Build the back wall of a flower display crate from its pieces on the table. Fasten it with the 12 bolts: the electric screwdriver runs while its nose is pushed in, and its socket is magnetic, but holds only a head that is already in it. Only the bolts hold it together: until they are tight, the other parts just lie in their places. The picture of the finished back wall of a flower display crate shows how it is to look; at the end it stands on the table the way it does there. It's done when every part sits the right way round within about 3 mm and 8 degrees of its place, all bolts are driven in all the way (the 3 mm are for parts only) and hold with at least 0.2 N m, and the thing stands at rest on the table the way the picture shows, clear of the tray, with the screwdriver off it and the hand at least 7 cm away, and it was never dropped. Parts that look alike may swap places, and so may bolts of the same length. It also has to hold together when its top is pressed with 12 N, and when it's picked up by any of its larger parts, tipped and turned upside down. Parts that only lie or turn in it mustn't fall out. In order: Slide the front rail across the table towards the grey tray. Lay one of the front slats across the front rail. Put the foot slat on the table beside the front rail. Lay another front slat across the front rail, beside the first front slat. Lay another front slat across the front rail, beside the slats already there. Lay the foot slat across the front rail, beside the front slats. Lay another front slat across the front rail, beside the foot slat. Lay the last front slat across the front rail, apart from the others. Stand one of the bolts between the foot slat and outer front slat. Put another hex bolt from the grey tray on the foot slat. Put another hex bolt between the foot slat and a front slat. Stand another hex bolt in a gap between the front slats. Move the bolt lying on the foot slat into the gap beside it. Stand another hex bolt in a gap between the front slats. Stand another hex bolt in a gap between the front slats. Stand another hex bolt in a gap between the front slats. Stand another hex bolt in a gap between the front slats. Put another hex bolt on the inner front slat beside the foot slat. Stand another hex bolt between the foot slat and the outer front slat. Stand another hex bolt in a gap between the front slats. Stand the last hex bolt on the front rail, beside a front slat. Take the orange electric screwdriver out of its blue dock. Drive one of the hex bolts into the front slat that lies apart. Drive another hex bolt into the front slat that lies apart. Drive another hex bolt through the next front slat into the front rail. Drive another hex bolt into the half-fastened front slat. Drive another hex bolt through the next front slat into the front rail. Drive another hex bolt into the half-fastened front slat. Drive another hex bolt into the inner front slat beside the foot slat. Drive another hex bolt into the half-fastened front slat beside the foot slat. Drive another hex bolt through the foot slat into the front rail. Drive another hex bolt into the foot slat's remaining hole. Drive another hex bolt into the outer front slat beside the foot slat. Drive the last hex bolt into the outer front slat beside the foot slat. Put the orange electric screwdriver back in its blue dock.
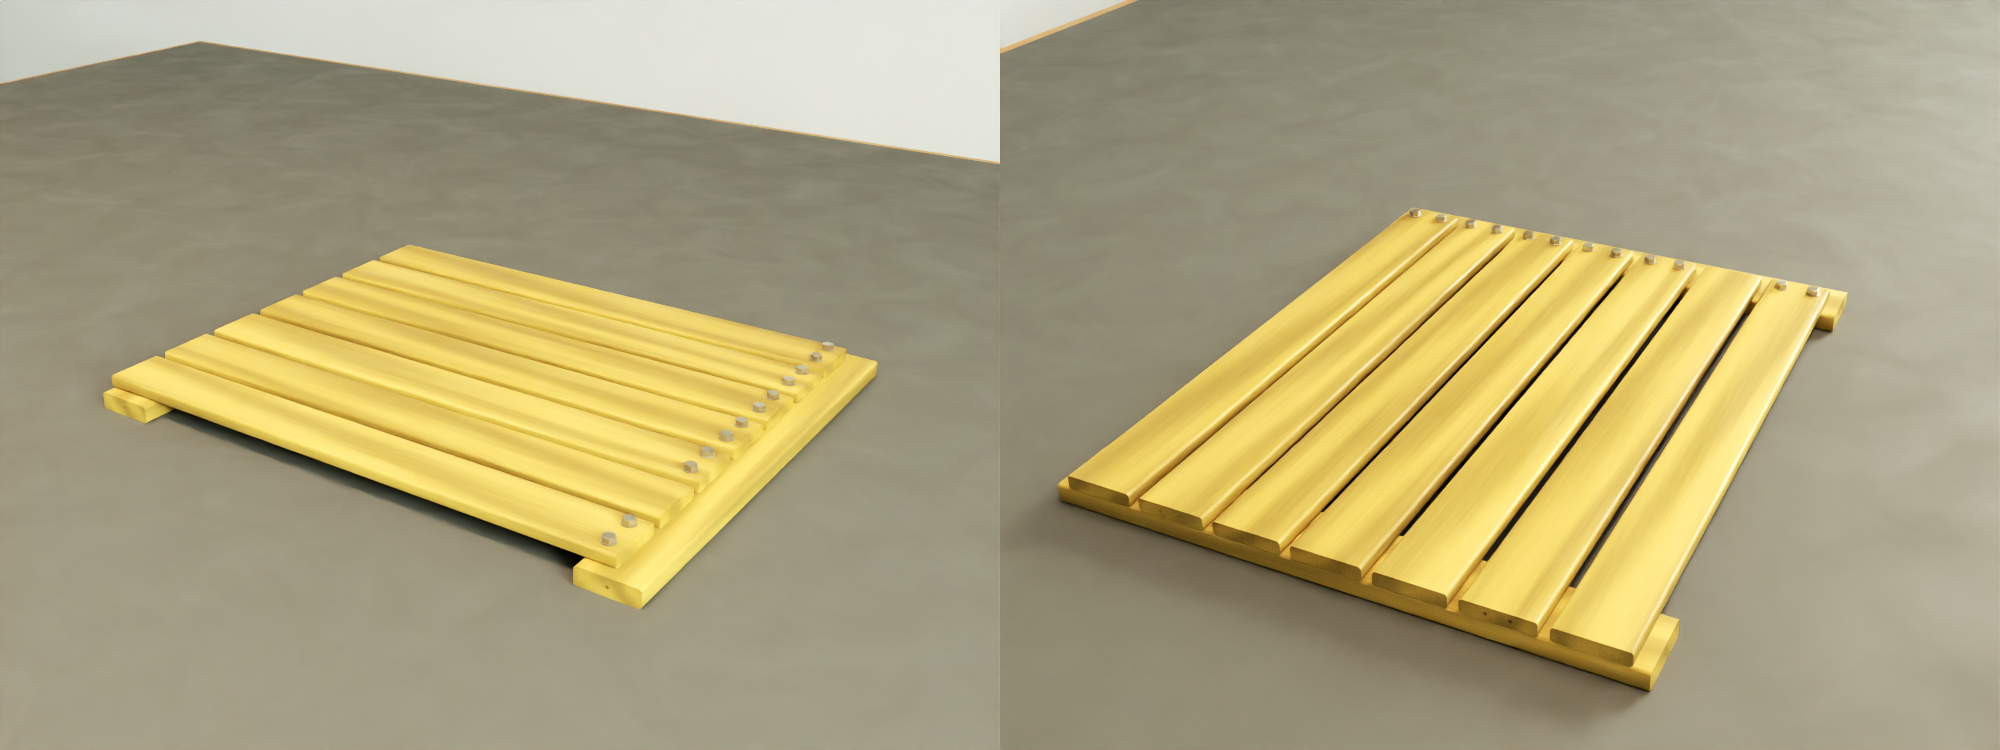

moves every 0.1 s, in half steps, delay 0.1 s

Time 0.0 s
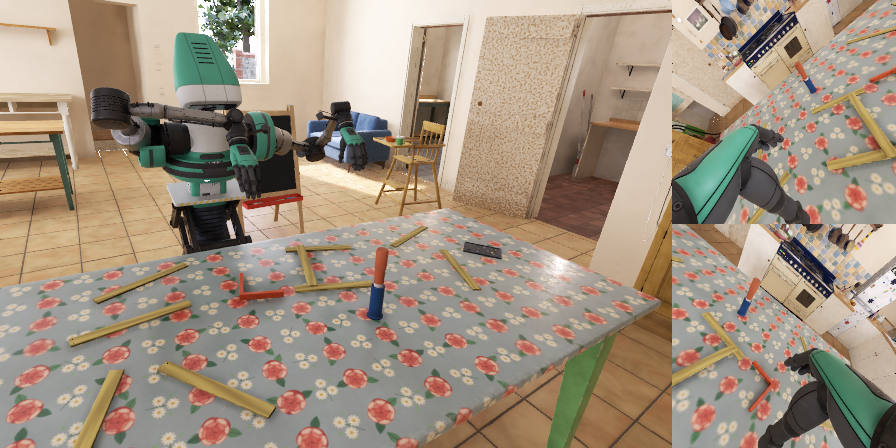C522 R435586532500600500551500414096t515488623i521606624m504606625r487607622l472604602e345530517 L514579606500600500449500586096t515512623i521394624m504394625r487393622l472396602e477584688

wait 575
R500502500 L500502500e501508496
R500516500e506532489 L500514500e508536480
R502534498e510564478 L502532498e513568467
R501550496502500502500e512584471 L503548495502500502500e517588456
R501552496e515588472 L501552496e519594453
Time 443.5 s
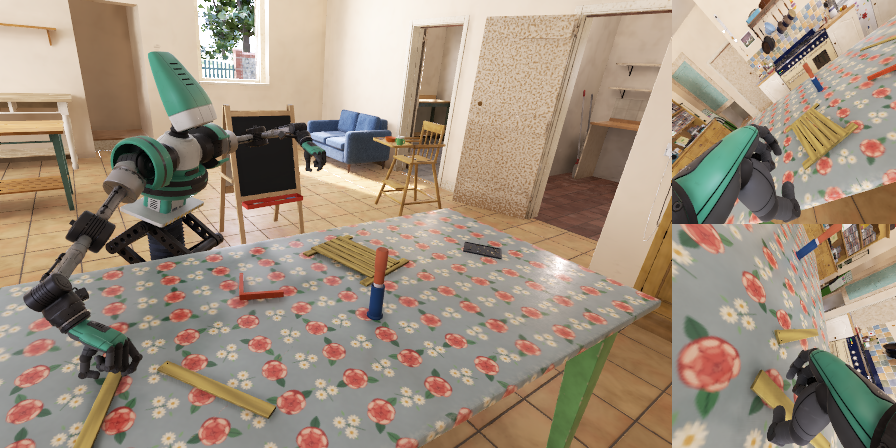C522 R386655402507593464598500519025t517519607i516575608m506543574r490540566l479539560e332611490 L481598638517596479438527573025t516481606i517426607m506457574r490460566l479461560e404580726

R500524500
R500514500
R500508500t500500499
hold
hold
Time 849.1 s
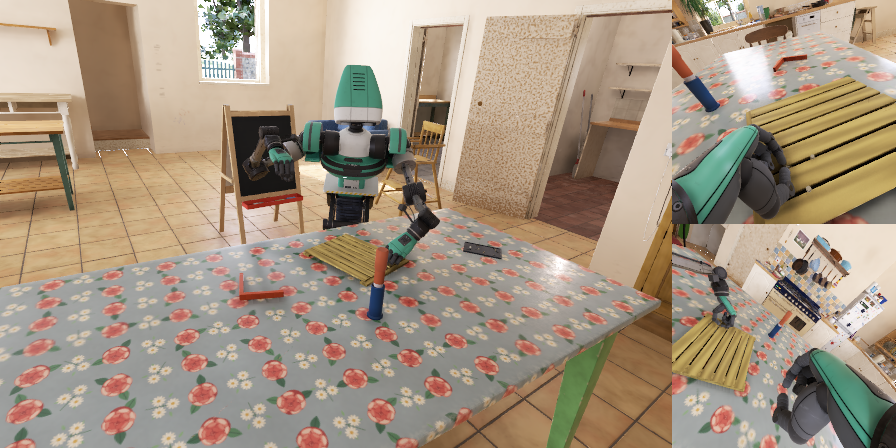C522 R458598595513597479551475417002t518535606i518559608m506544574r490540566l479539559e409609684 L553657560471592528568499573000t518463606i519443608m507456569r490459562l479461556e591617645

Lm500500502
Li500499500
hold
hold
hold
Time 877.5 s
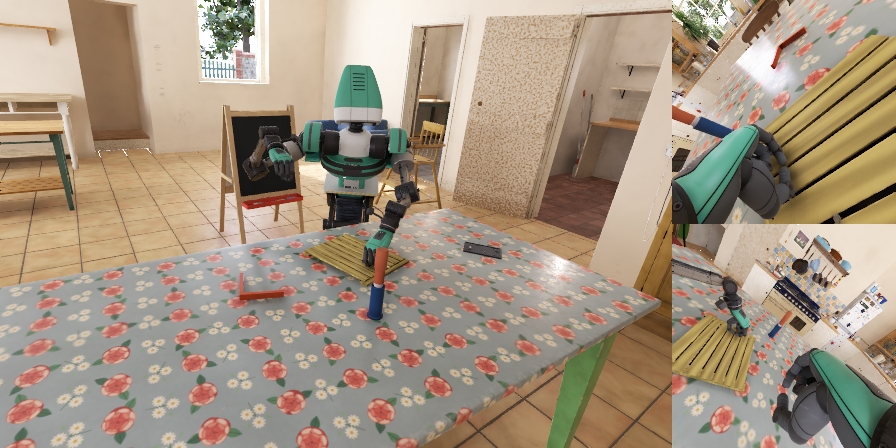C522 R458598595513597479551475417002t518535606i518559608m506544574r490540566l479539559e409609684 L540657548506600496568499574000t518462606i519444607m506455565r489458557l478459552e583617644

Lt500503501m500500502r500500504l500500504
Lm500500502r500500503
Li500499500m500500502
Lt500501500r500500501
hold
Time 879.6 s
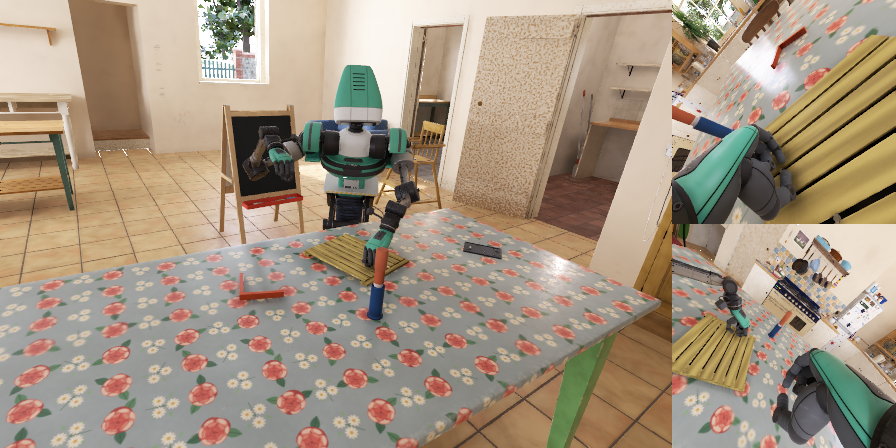C522 R458598595513597479551475417002t518535606i518559608m506544574r490540566l479539559e409609684 L540657548506600496568499574003t518466607i518440608m506457574r490460566l479461559e583617644

hold
hold
hold
hold
hold
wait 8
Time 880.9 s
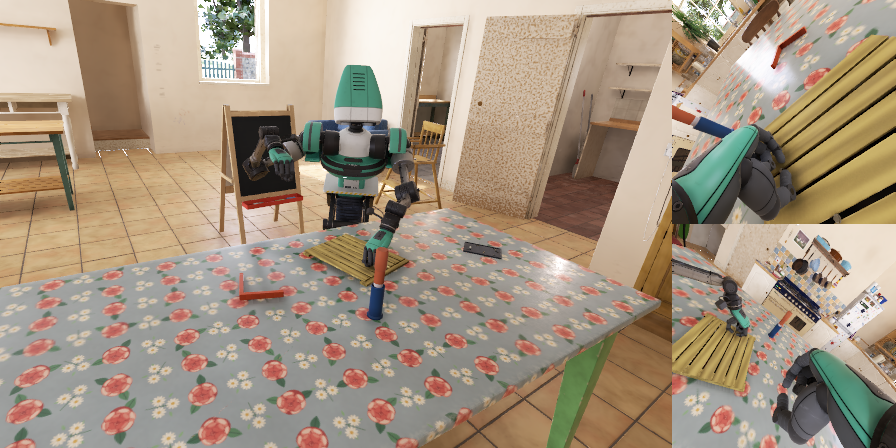C522 R458598595513597479551475417002t518535606i518559608m506544574r490540566l479539559e409609684 L540657548506600496568499574003t518466607i518440608m506457574r490460566l479461559e583617644

hold
hold
hold
hold
hold
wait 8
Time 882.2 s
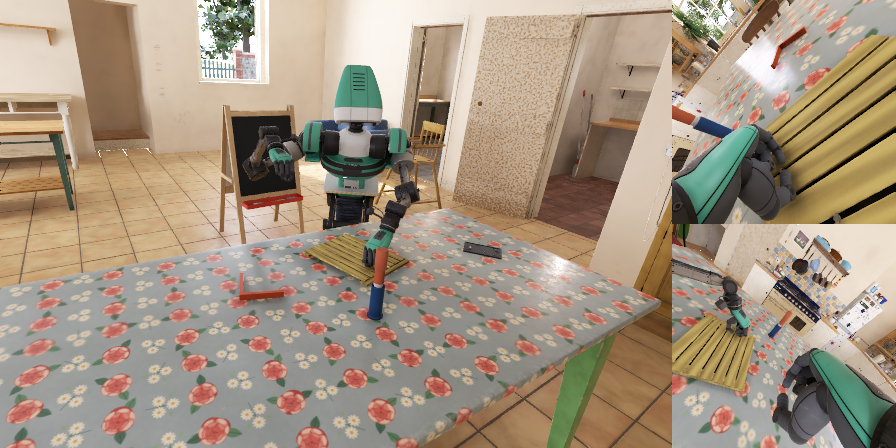C522 R458598595513597479551475417002t518535606i518559608m506544574r490540566l479539559e409609684 L540657548506600496568499574003t518466607i518440608m506457574r490460566l479461559e583617644

hold
hold
hold
hold
hold
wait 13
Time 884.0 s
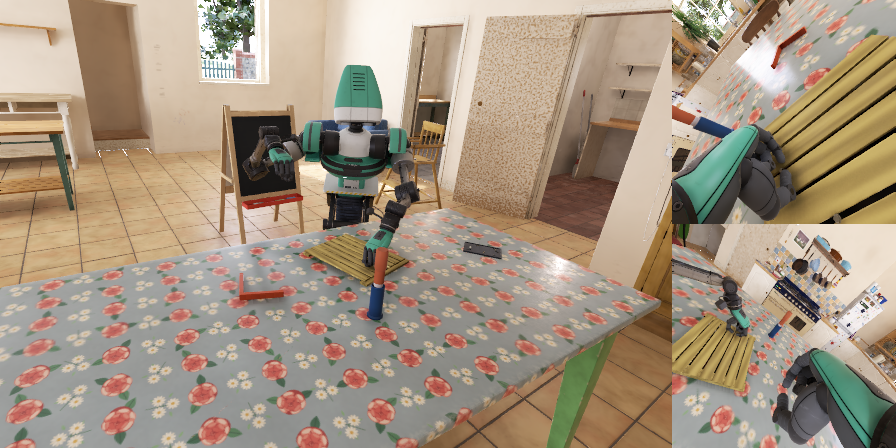C522 R458598595513597479551475417002t518535606i518559608m506544574r490540566l479539559e409609684 L540657548506600496568499574003t518466607i518440608m506457574r490460566l479461559e583617644

hold
hold
hold
hold
hold
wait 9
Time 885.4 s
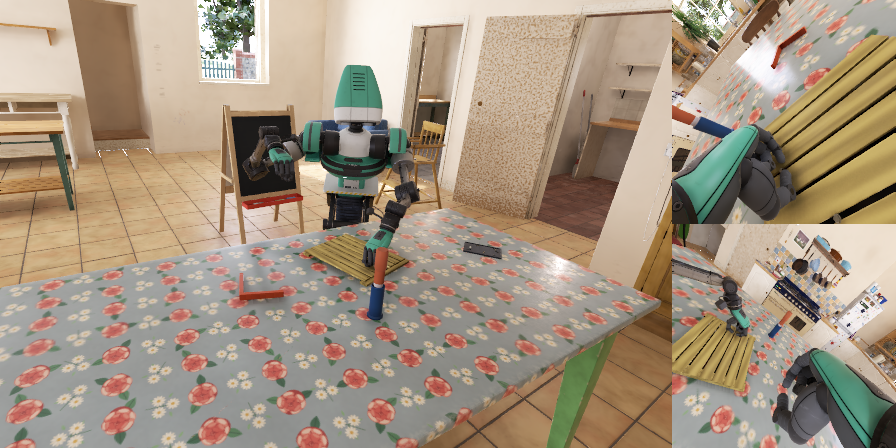C522 R458598595513597479551475417002t518535606i518559608m506544574r490540566l479539559e409609684 L540657548506600496568499574003t518466607i518440608m506457574r490460566l479461559e583617644

hold
hold
hold
hold
hold
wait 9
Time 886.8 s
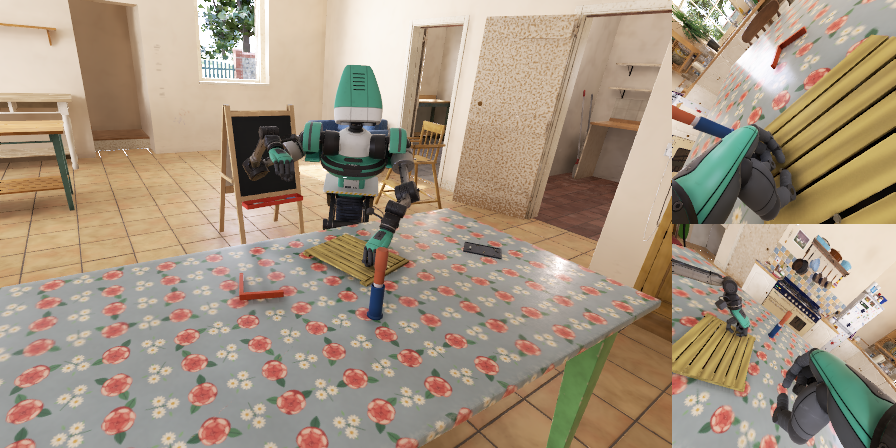C522 R458598595513597479551475417002t518535606i518559608m506544574r490540566l479539559e409609684 L540657548506600496568499574003t518466607i518440608m506457574r490460566l479461559e583617644

hold
hold
hold
hold
hold
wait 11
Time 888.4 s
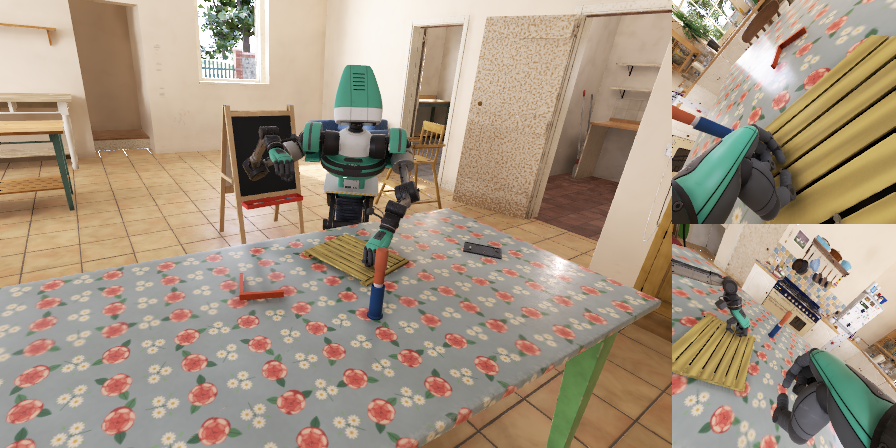C522 R458598595513597479551475417002t518535606i518559608m506544574r490540566l479539559e409609684 L540657548506600496568499574003t518466607i518440608m506457574r490460566l479461559e583617644

hold
hold
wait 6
L498496500
L500490500
L502480502
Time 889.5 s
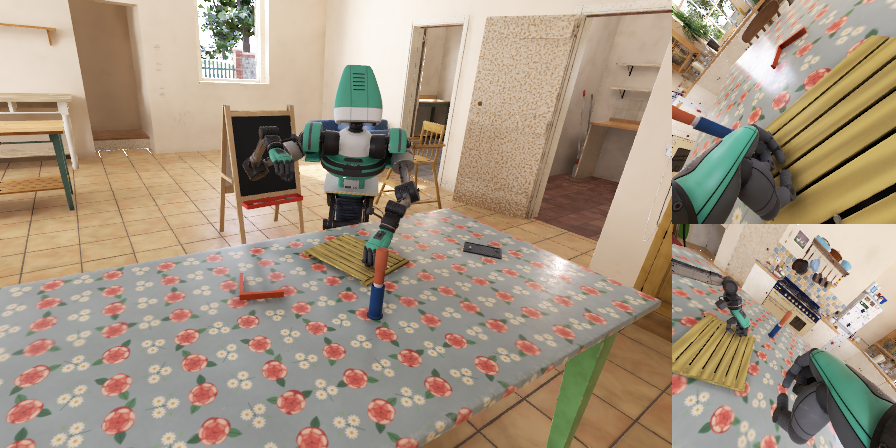C522 R458598595513597479551475417002t518535606i518559608m506544574r490540566l479539559e409609684 L540657548506600496568499574003t518466607i518440608m506457574r490460566l479461559e583617644

L511472506500496500500t500499499i500501499
L527470511498490502500t500496498i500504498m500500499r500500499l500500499
L547474519500484502500t500494497i501506497m500500497r500500497l500500497
L567484525500476502500m500500497l501500497
L582492532500470502500t500502502i500498502m500500502r500500501l500500501
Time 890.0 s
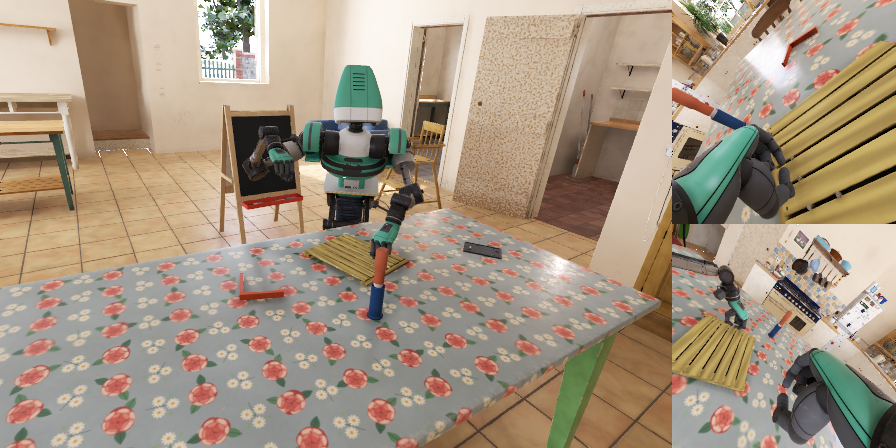C522 R458598595513597479551475417002t518535606i518559608m506544574r490540566l479539559e409609684 L547650550505600496561501579000t518462604i519444606m507457572r490460564l479460557e588620646

L593500536500466502500m500500502l500500502
L600502536502464502500t500504502i499496502m500500502
L600504538502462502500m500499501l500500501
L600504540502462502500
L600504540500462500500
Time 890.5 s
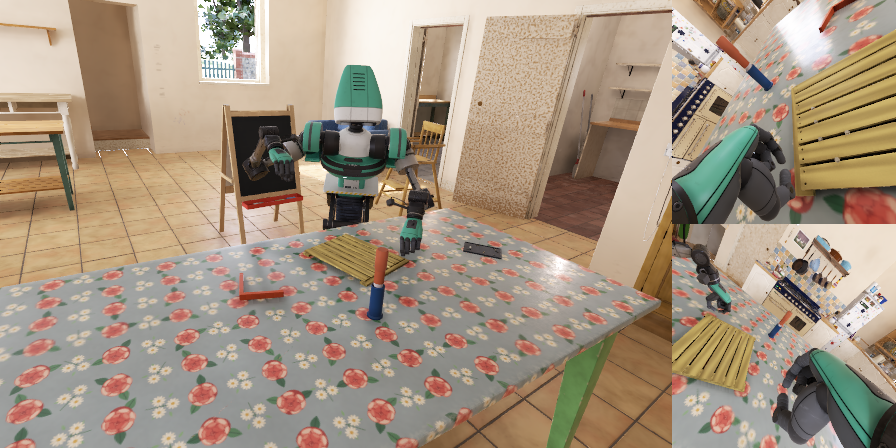C522 R458598595513597479551475417002t518535606i518559608m506544574r490540566l479539559e409609684 L573650560504600497532502595001t518465606i518441608m507457574r490460566l479461559e604629658

L602502538500462500500
L600502536502462502500
L600502536502464502500
L598500539500464502500
L598500541500462502500
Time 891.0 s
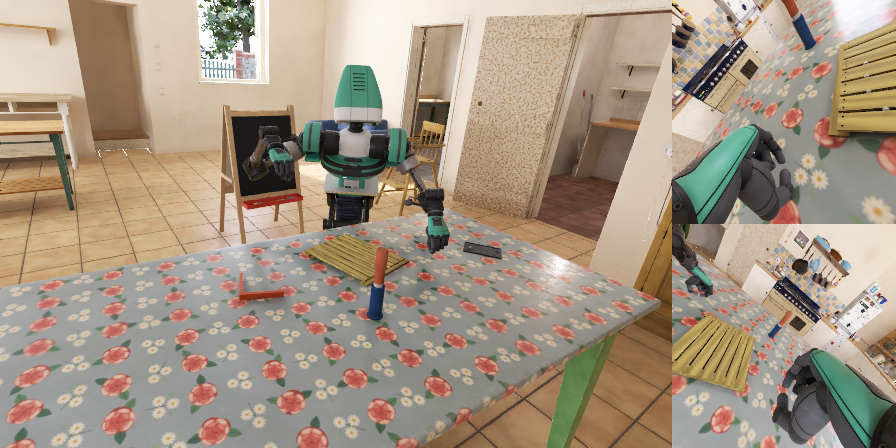C522 R458598595513597479551475417002t518535606i518559608m506544574r490540566l479539559e409609684 L599651570503600498498502600002t518465606i518441608m507456574r490460566l479461559e616633671

L600500540502462502500
L600500540502464502500
L600502540500464500500
L600502540500462500500
L598502541502462502500
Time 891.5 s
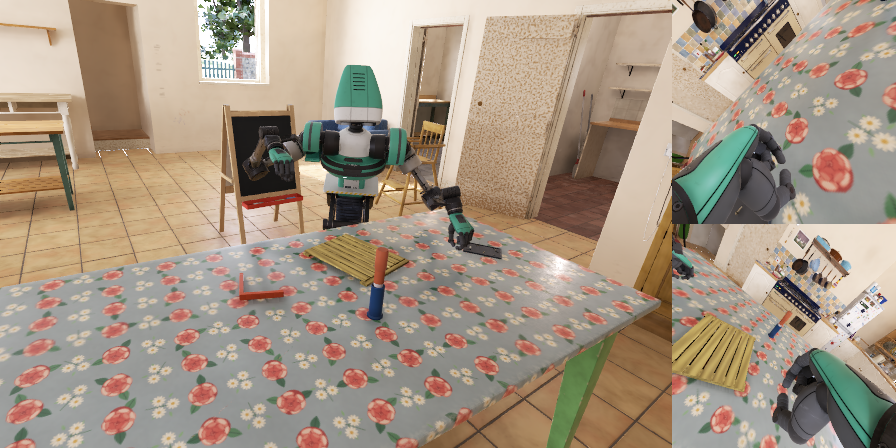C522 R458598595513597479551475417002t518535606i518559608m506544574r490540566l479539559e409609684 L624651580502600499467502594002t518465606i518441608m507456574r490460566l479461559e624633683

L598502539502462502500
L600504536500464502500
L595506535500466500500
L580506532502470500500
L561504526502476500500
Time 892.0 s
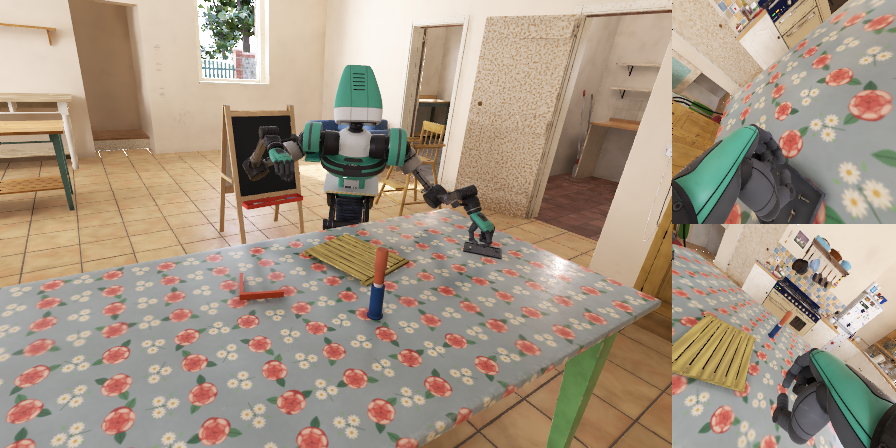C522 R458598595513597479551475417002t518535606i518559608m506544574r490540566l479539559e409609684 L652652591500600500435500576002t518465606i518441608m507456574r490460566l479461559e628633690

L542500516500482500500
L522500510500490500500
L509500504
L502500502
hold
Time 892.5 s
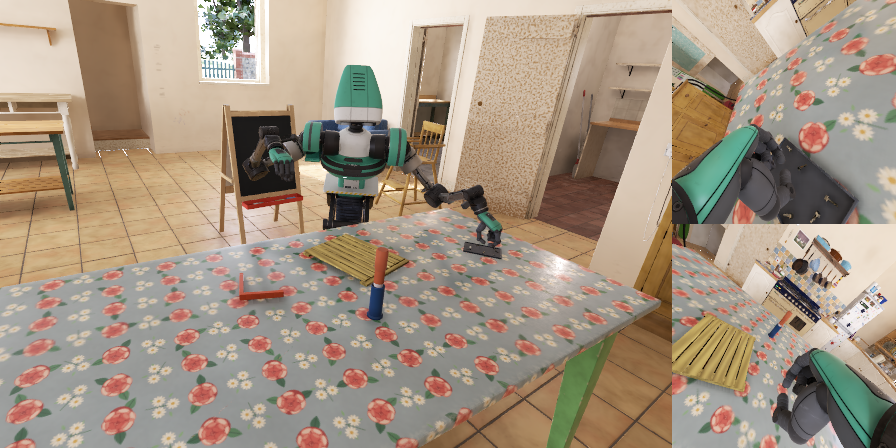C522 R458598595513597479551475417002t518535606i518559608m506544574r490540566l479539559e409609684 L660652595500600500427500568002t518465606i518441608m507456574r490460566l479461559e629632691

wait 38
L497504496
L492512493
L488520490
L485524487500500498500
L488526490
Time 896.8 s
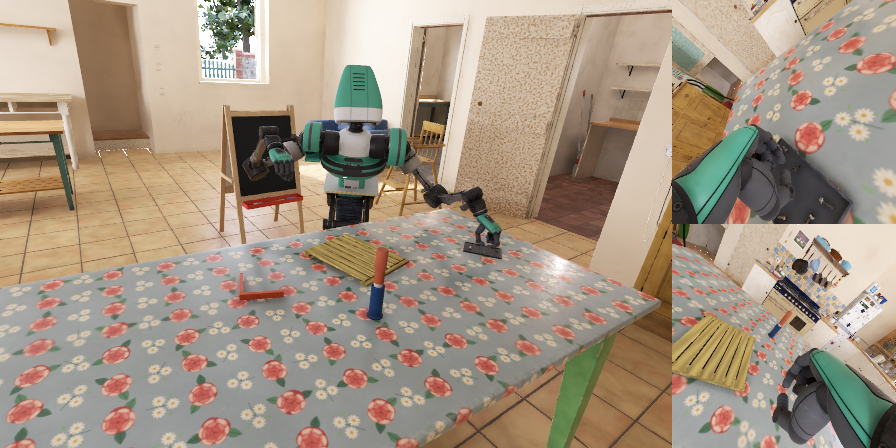C522 R458598595513597479551475417002t518535606i518559608m506544574r490540566l479539559e409609684 L658655593500600500427500568002t518465606i518441608m507456574r490460566l479461559e628633690

L495524495
L498518498
L500510500
L500506502
hold
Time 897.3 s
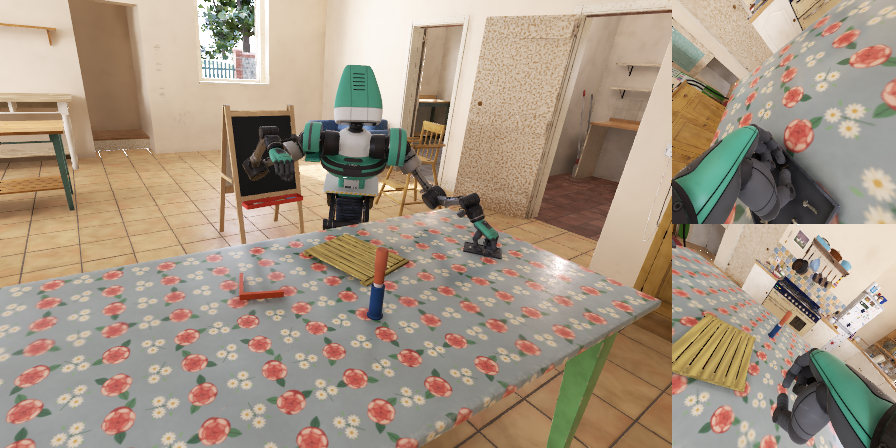C522 R458598595513597479551475417002t518535606i518559608m506544574r490540566l479539559e409609684 L657660592501600500427500569002t518465606i518441608m507456574r490460566l479461559e627634690

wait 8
L500500500t500499500i500501500
Lt500496499i501503499m500500499r500500499l500500499
Lt500494498i501505498m500500497r500500497l500500497
Lt500494497i501505497l501500497
L500500500m500500497r500500497
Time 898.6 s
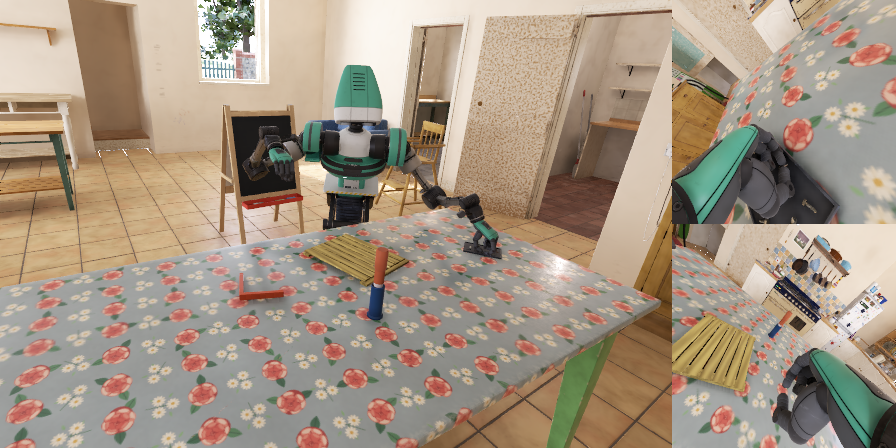C522 R458598595513597479551475417002t518535606i518559608m506544574r490540566l479539559e409609684 L657661592501600500427500569000t518461605i519444606m507456572r490460564l479461557e627635691

Li500502499m500500497r500500497l501499498
L500502500t500498499m500500497l500500498
Li500503500m500500497r500500497l500500498
Lt500497499m500500497r500499497l500500498
L500502500t500497500m500500497l500499498
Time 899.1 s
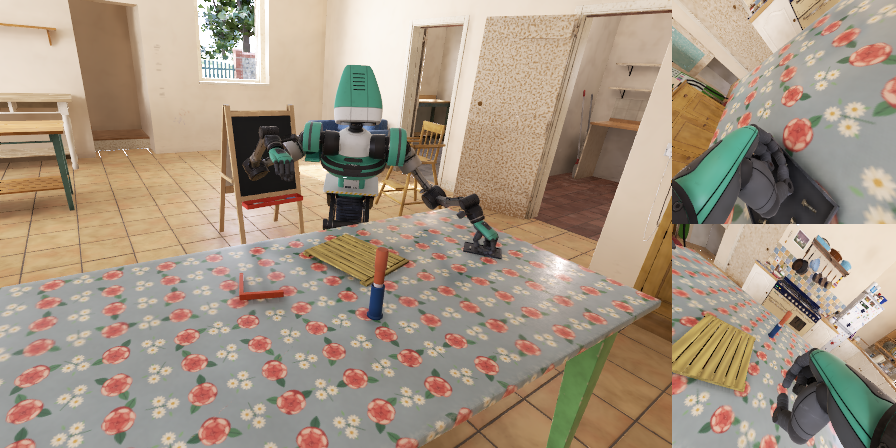C522 R458598595513597479551475417002t518535606i518559608m506544574r490540566l479539559e409609684 L657661592501600500427501569000t518459604i519446606m507456568r490460560l479460554e627635691

Lt500498500m500500497r500499498l500499498
Lt500499500i500501500m500499498r500499498
Lt501497499i501503499r500499499l500499499
Lt501496498i501504498m500499499r500499499
Lt500497499i500503499
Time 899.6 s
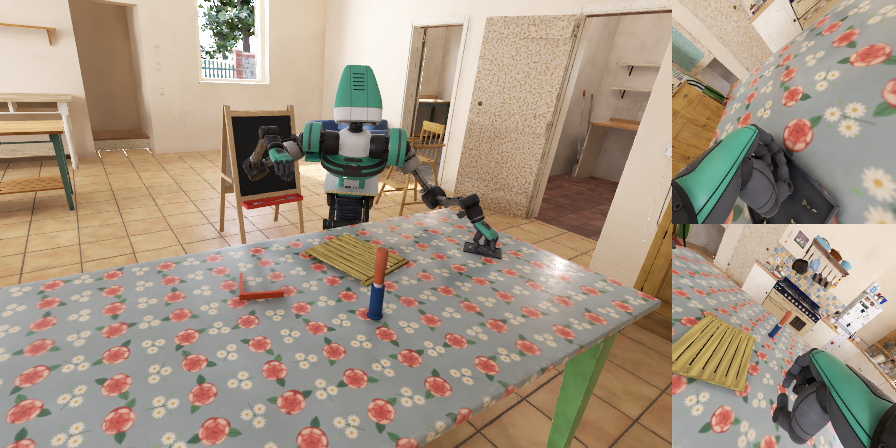C522 R458598595513597479551475417002t518535606i518559608m506544574r490540566l479539559e409609684 L657661592501600500427501568000t518459605i519446607m507455564r490458557l479459552e627635691

L498502500t500497499
Lt500496498i500504498
Lt501495498i501505498
Lr499499500
Lr499499499
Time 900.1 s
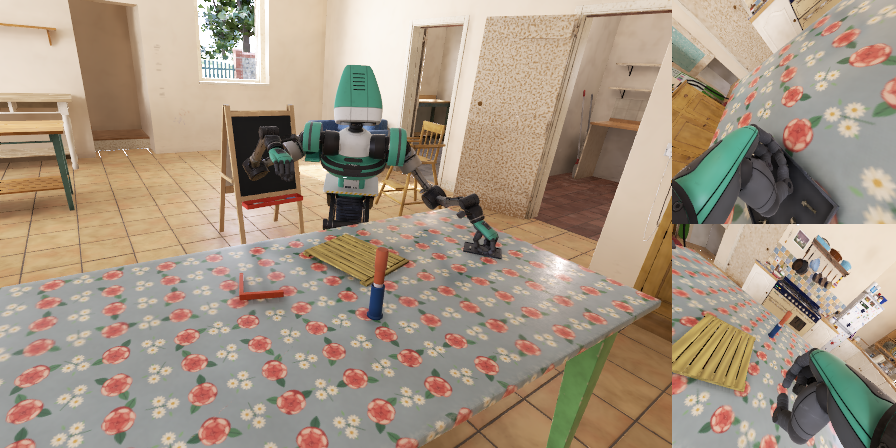C522 R458598595513597479551475417002t518535606i518559608m506544574r490540566l479539559e409609684 L657661592501600500427501568000t518459605i519446607m507455563r490458557l479458551e627635691

Li501505497m500500499
Le476518491
hold
hold
L500502500t501496498
